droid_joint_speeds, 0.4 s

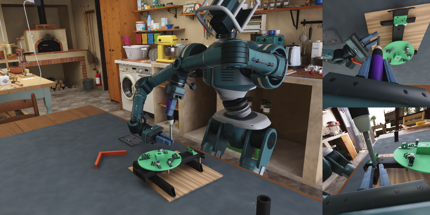R joints 50 48 -87 89 -24 57 -114, 364 -71 95, -26 95 -19, 97 26 0, 17. L joints 105 8 -100 114 -99 74 -96, 367 -63 237, 31 -14 -94, 41 91 0, 29. Torso joints 402. Base. Camera 1094 800 584, -60 -75 -28, -77 63 -5

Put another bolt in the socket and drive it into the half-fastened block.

[0.05, 0.13, 0.02, 0.02, -0.08, 0.08, -0.03, 0.94, 0.05, 0.09, 0.06, -0.06, 0.10, 0.03, -0.17, 1.00, 0.000, 0.000, 0.000, 0.000]
